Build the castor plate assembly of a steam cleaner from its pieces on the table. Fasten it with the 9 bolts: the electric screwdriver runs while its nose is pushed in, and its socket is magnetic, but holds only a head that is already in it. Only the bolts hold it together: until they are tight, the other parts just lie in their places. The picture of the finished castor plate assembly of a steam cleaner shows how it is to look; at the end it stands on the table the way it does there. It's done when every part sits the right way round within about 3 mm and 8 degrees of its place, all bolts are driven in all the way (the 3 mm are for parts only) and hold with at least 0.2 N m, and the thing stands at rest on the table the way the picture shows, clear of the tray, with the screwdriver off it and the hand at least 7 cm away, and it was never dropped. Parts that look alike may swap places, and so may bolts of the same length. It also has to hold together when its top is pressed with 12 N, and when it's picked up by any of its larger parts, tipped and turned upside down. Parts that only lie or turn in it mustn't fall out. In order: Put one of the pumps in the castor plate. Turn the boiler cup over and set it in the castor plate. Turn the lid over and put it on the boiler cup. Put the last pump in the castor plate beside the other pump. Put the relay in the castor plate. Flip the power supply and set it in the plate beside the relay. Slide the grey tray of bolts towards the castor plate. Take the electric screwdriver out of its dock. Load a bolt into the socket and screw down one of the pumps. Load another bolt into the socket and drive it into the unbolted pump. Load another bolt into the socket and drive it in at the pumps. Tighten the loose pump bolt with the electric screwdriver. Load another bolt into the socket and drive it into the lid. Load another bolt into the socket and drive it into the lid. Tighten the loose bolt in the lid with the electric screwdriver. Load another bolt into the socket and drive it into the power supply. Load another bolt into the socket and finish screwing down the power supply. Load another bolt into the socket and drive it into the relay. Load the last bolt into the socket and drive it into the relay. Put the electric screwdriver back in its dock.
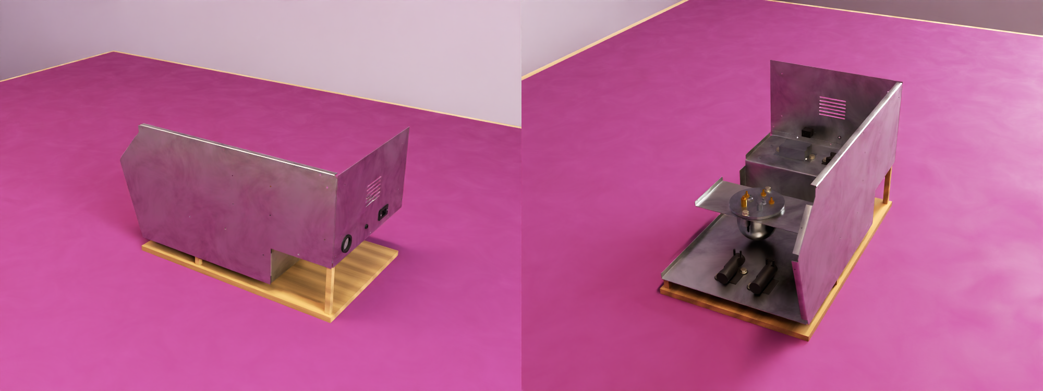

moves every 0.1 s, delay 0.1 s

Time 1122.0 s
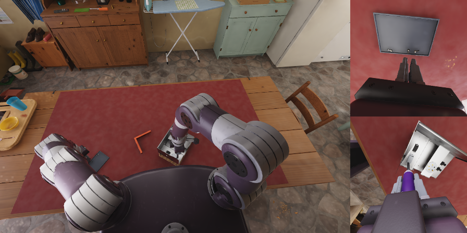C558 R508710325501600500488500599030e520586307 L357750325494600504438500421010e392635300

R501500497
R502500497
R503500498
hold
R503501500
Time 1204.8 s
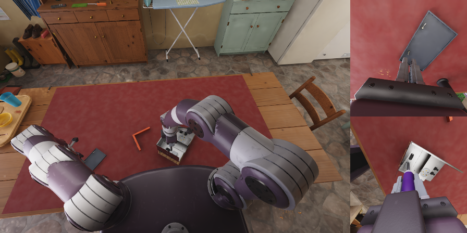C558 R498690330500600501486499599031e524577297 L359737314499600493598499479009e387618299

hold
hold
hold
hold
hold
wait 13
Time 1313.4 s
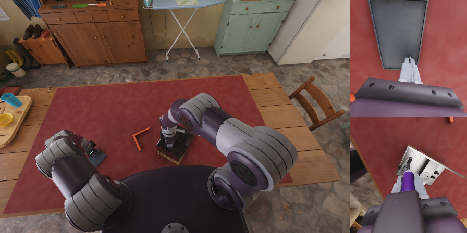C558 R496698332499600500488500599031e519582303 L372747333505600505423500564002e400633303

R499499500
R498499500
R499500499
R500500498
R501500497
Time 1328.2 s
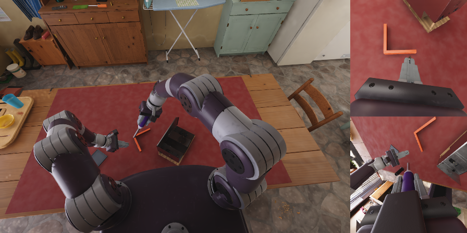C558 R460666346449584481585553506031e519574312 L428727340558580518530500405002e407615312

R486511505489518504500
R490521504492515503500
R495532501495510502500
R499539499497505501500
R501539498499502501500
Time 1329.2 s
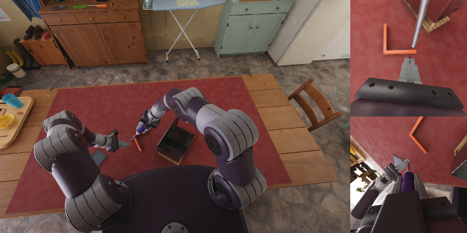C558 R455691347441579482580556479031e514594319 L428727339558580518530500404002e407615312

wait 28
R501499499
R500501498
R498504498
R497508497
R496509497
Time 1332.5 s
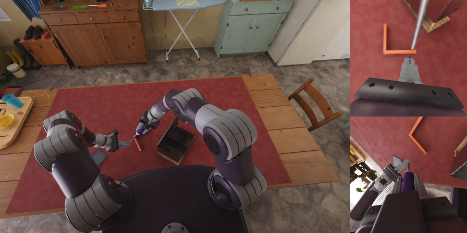C558 R454693347441579482580556479031e513596320 L428727339558580518530500404002e407615312

R496507497
R497504498
R498503498 L501498499
R499502498
hold
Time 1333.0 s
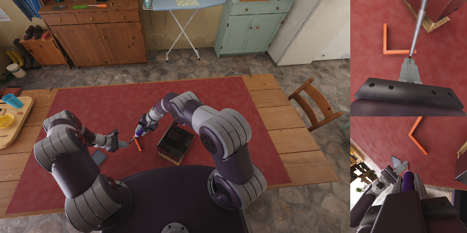C558 R452697346441579482580556479031e512599320 L428727339558580518530500404002e407615312

hold
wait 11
R500499499
R499500499
R499500499
R499500499
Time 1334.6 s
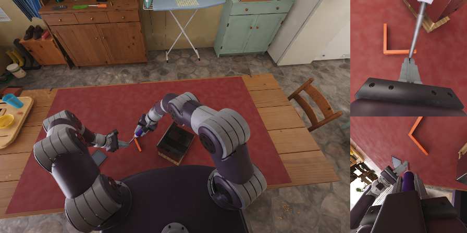C558 R451697346441579482580556479031e511599320 L428727339558580518530500404002e407615312

hold
R499500498503497501500
R500500498506493503500
R500500499508490503500
R500500499508489503500
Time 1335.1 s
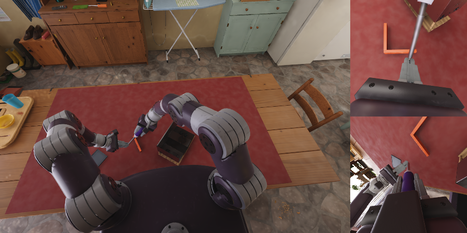C558 R451697346441578482580558490031e511600319 L428727339557580518530500405002e407615312

R500499499508489503500
R500499498508490503500
R500500498508490503500
R501500498508489503500
R502500498508489503500
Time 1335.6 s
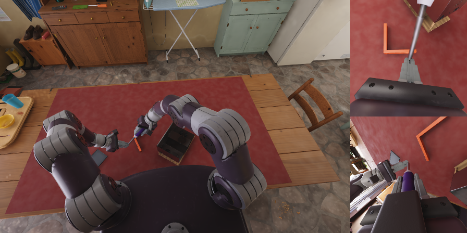C558 R450698346441579482578561514031e512601318 L428727339558580518530500404001e407615312

R503500498508489503500 L502498499
R502500499508489503500
R501500500508489503500
R501500501508490502500
R500499501508490502500
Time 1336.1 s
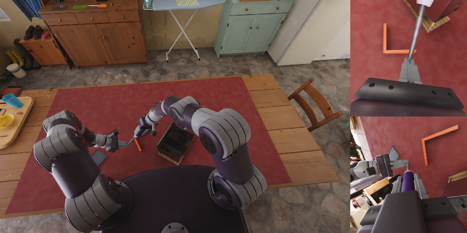C558 R451698346440578481569562537031e513603318 L428727339558580518530500404002e407615312

R500499500509490502500
R500499499509490503500
R501499499511486504500
R501498499514482505500
R501498499516480505500
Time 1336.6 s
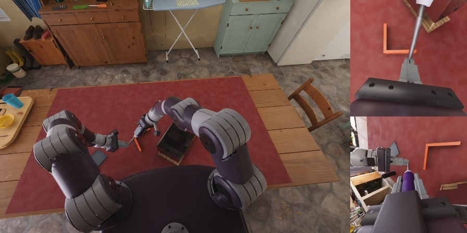C558 R451698346441578481554556563031e513604317 L428727339558580518530500405001e407615312

R501498499516479505500
R502499499516479505500
R502500500516479506500
R502499500516479505500
R501498500516479505500
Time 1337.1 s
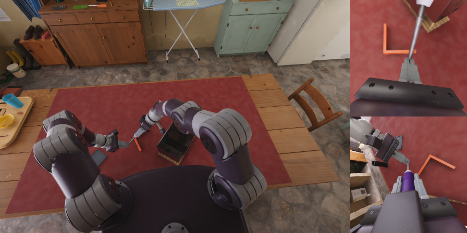C558 R451698347441578481519536591031e514606315 L428727339558580518530500404001e407615312

R501498499516480505500
R501498499516480505500
R501498499516479505500e500501500
R501498500516479505500
R501499500510487504500
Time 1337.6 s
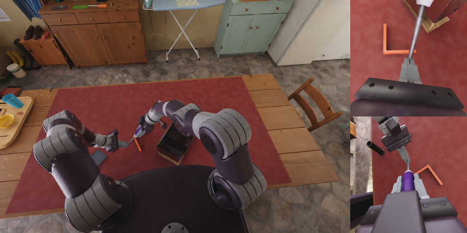C558 R451698347441578481481509598031e515608314 L428727339558580518530500405002e407615312

R501499500503497501500
hold
hold
R501498499500501500500
hold
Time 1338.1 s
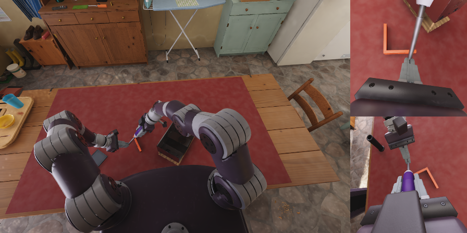C558 R451698347441579481478506597031e515608314 L428727339558580518530500405002e407615312

hold
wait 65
L501499499500500500514
L501499499500500500508
hold
hold
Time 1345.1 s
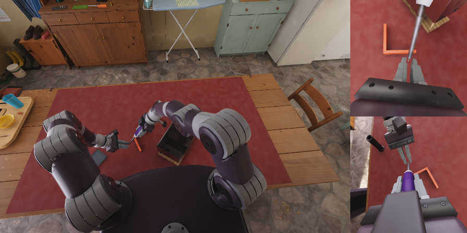C558 R451698347441579482478506597031e515608314 L428727339558579518530500405009e407616312

R502498499
R503496500
R505492500 L500497499
R506487500 L498493497500501501500
R506478499 L495487496502504502500
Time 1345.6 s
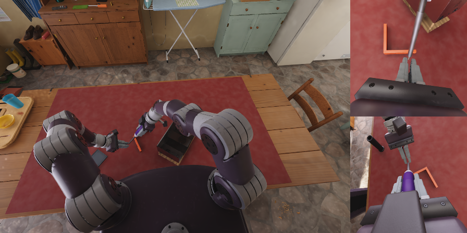C558 R452696347441579482478506597031e516606314 L428727339558580517529500404009e407614312

R506466499 L493483496503508504500
R505457499 L492480495505514508500
R503450500 L493478495508520511500
R506451498500500498500e504461494 L494478496510525513500
R512458496501500495500 L495479498510528515500
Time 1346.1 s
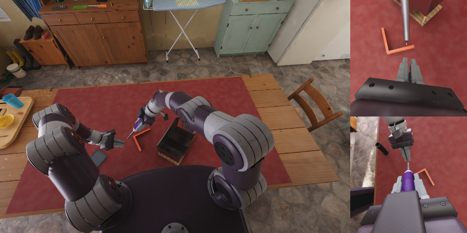C558 R454676347442579482479506598031e519591310 L423718337549586512501514401009e409603312

R521468494503501490500e504459491 L496479498510530516500
R533481490504501485500 L497481498510530515500e518473498
R542488487506502480500 L497479498509531515500
R549498483506502475500 L497480497507531514500
R550503483506502474500e505482480 L497479497505531513500
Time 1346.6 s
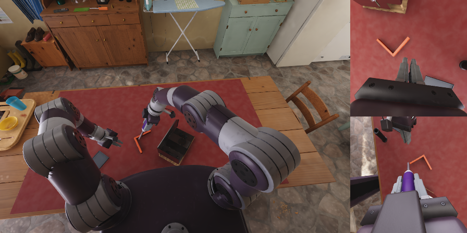C558 R471673342467594491483504599031e522577302 L420714337530595506445522420009e417594311

R548505484506502475500e502485485 L496478498504532513500
R540512486506502480500 L496479499502532513500e517478500
R531522489505502485500e494500499 L496480500501533513500
R521536491502501490500 L497483498501530512500e517483498
R511544495501500495500e486522514 L497482499501527511500
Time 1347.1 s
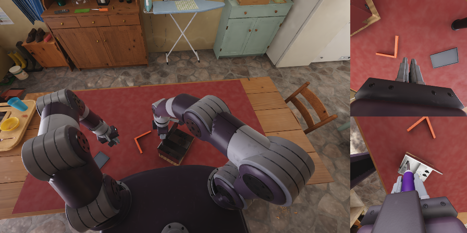C558 R488686336498600500487500599031e521580299 L418707337509600500407508465009e425586312

R505546497 L498487498500520508500
R502538499 L497489500500514505500
R502529498 L499495499500508503500
R502519498 L500497499
R502509498
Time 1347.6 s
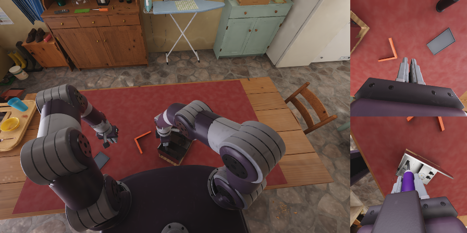C558 R490705335499600500487500599031e517591304 L417703336500600500401500488009e428582311

hold
R501499499
R501499499
hold
hold
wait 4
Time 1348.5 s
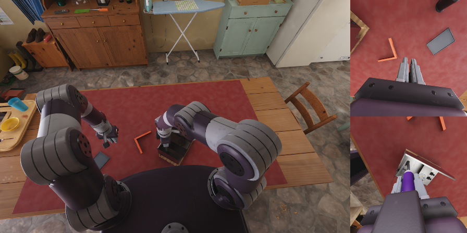C558 R490706335499600500487500599031e516592304 L416703336500600500401500487009e428582311

hold
hold
hold
hold
hold
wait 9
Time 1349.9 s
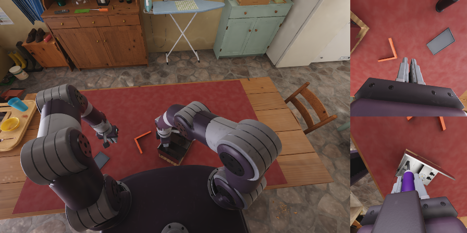C558 R490706335499600500487500599030e516592304 L416703336500600500401500487009e428582311

hold
hold
hold
hold
hold
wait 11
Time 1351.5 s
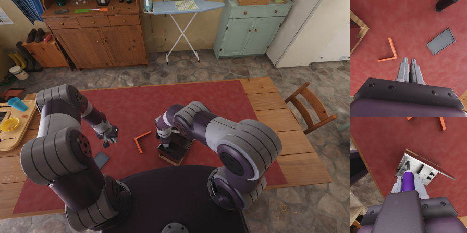C558 R490706335499600500487500599031e516592304 L416703336500600500401500487009e428582311

hold
hold
hold
hold
hold
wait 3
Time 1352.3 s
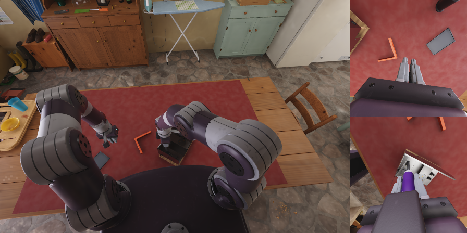C558 R490706335499600500487500599030e516592304 L416703336500600500401500487009e428582311

hold
hold
hold
hold
hold
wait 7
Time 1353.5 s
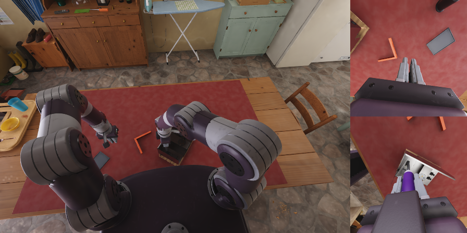C558 R490706335499600500487500599030e516592304 L416703336500600500401500487009e428582311

hold
hold
hold
hold
hold
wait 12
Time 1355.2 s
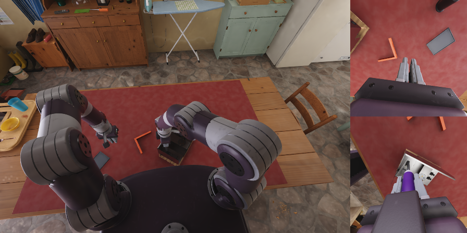C558 R490706335499600500487500599030e516592304 L416703336500600500401500487009e428582311

hold
hold
hold
hold
hold
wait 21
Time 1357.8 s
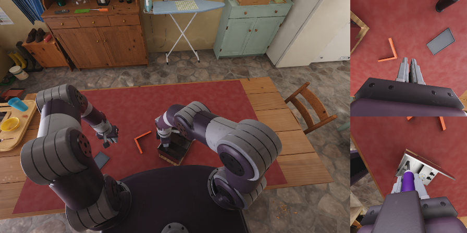C558 R490706335499600500487500599030e516592304 L416703336500600500401500487009e428582311

hold
hold
hold
hold
hold
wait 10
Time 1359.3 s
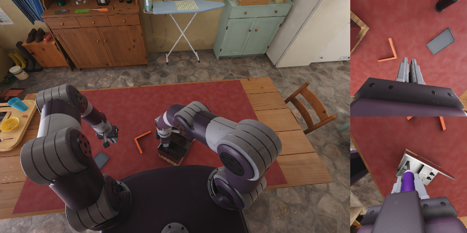C558 R490706335499600500487500599030e516592304 L416703336500600500401500487009e428582311

hold
hold
hold
hold
hold
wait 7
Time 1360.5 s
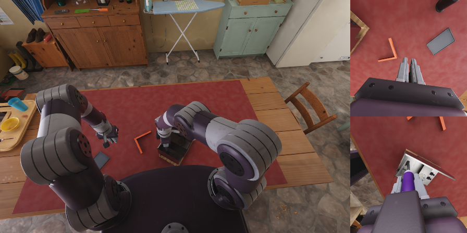C558 R490706335499600500487500599030e516592304 L416703336500600500401500487009e428582311

hold
hold
hold
hold
hold
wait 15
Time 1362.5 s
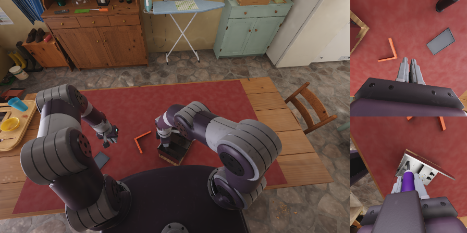C558 R490706335499600500487500599030e516592304 L416703336500600500401500487009e428582311

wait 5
R501501499
R501504499
R501506499e495503506
R500507499
R500507499
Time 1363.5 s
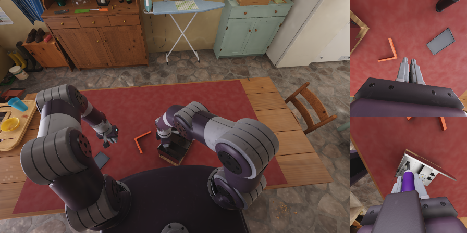C558 R490709335499600500487500599030e515594306 L416704337500600500401500487009e428582311

R501505499
R501502499
R501501499
R500501499
R501501499
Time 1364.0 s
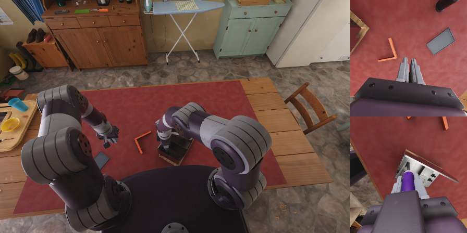C558 R490712335499600500487500599030e514596306 L416704336500600500401500487009e428583311

hold
hold
hold
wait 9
R500499500
hold
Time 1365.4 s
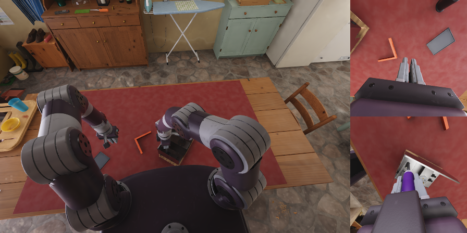C558 R490712335499600500487500599031e514597307 L416704336500600500401500487009e428583311

R500499500
R500499499
hold
R502498498
hold
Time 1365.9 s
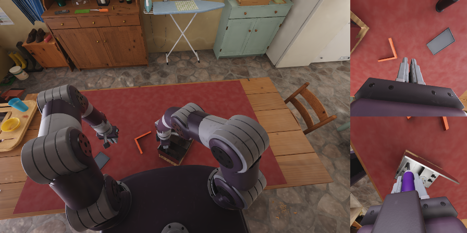C558 R490713335499600500487500599031e514597307 L416704336500600500401500487009e428583311

R502499500
hold
R500499501
hold
R499499500
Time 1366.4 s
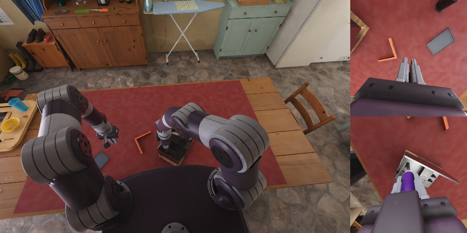C558 R490713336499600500487500599031e514597307 L416704336500600500401500487009e428583311

R500499499501500500500
R500499498
R501500498
R502500498
R503500498
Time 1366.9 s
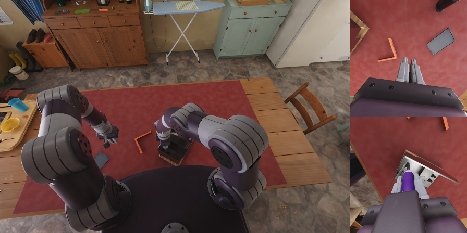C558 R489713335500600501487499599031e514597307 L416704337500600500401500487009e428583311

R503500499
hold
R502500500
R500500501
hold
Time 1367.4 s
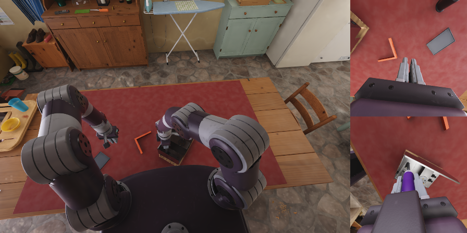C558 R490713336499600500487500599031e514597307 L416704337500600500401500487009e428583311

R499500499
R499500498
R500500498
R501501498
R502502499
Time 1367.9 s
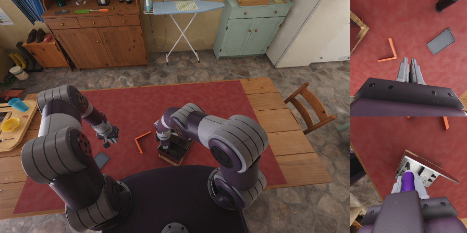C558 R489713335500600501487499599031e513597307 L416704337500600500401500487009e428583311

R502503500
hold
R501502499
hold
R501502499
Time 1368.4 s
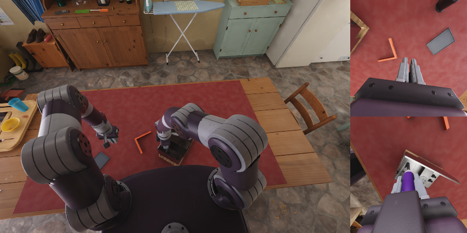C558 R490714336500600500487500599031e514597307 L416704337500600500401500487009e428583311

hold
hold
hold
hold
R501502499
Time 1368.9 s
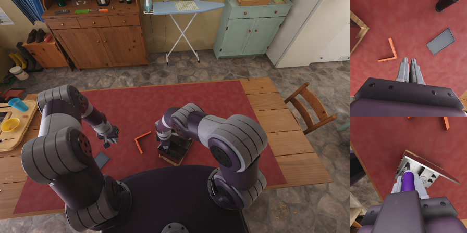C558 R490714336500600500487500599031e514598307 L416704337500600500401500487009e428583311

hold
hold
hold
hold
hold
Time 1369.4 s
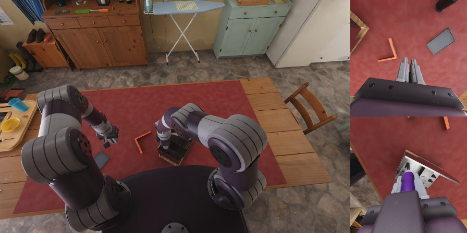C558 R489714336500600500487500599031e513598307 L416704337500600500401500487009e428583311

R501502499
hold
R501502499
R501502499
hold
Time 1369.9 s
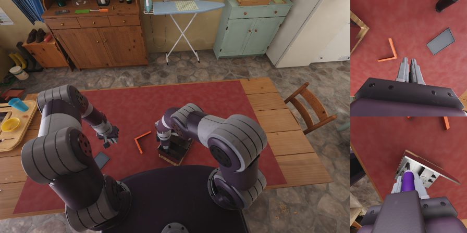C558 R489714336500600500487500599031e513598307 L416704337500600500401500487009e428583311

R501503499
hold
R501502500
R501502500
hold
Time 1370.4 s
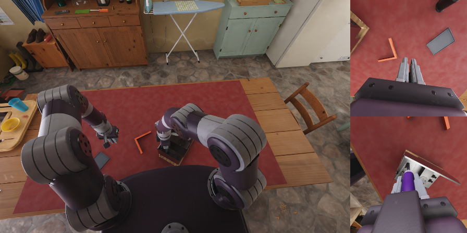C558 R489714336500600500487500599031e513598308 L416704337500600500401500487009e428583311

hold
hold
hold
R501502499
hold
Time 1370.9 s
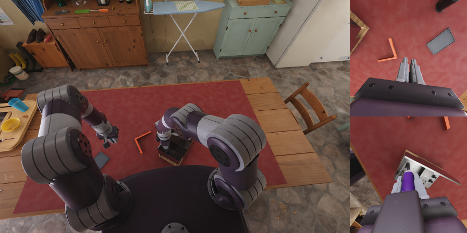C558 R489714336500600500487500599031e513598308 L416704337500600500401500487009e428583311

hold
hold
R501503500
hold
hold
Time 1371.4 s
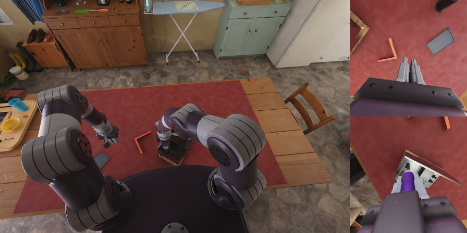C558 R489715336500600500487500599031e513599308 L416704337500600500401500487009e428583311

hold
hold
hold
hold
hold
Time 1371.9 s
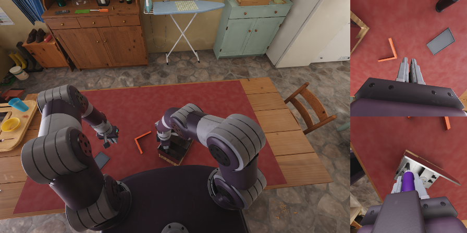C558 R490715336500600500486500599031e513599308 L416704337500600500401500487009e428583312

hold
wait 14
R501501500
R501497500501499501500
R502495500
R501496500501498500500
